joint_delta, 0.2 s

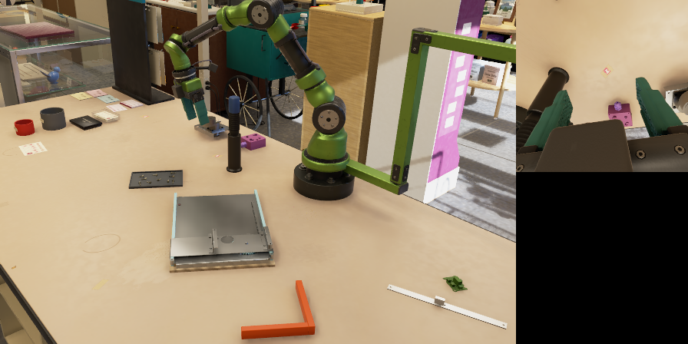R joints 51 30 -18 90 -22 88 -86, 159 -379 136, -18 16 -97, -17 -98 -13, 78. Camera 991 820 658, -60 -67 -44, -75 66 2

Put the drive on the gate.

R521561432423513544472500
